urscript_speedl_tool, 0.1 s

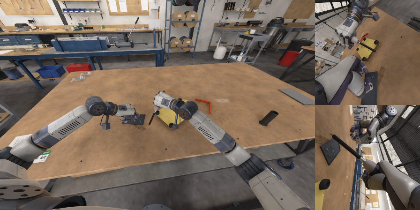R 1 408 503, -19 46 87, -94 -34 -3, 0, tips 35 64 103, 20 38 68, 5 37 68, -9 33 63, -22 31 61. L -150 481 404, 7 97 23, -92 15 -37, 3, tips 17 -34 107, 18 -60 108, 6 -44 74, -10 -40 66, -21 -39 59. Base. Head 12 42. Camera 582, 0 67 74, 100 0 0

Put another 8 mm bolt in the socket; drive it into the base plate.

speedl(in_tool([-0.156, -0.105, 0.091, -0.01, -0.38, -0.43]), a=5) # right
rq_move(255) # right
set_thumb([0.000, 0.000, 0.000]) # right
set_index([0.000, 0.000, 0.000]) # right
set_middle([0.000, 0.000, 0.000]) # right
set_ring([0.000, 0.000, 0.000]) # right
set_little([0.000, 0.000, 0.000]) # right
speedl(in_tool([-0.086, 0.007, -0.040, -0.25, 0.14, -0.91]), a=5) # left
rq_move(247) # left
set_thumb([0.000, 0.000, 0.000]) # left
set_index([0.000, 0.000, 0.000]) # left
set_middle([0.000, 0.000, 0.000]) # left
set_ring([0.000, 0.000, 0.000]) # left
set_little([0.000, 0.000, 0.000]) # left
set_base([0.000, 0.000, 0.00])
set_head([0.00, 0.00])
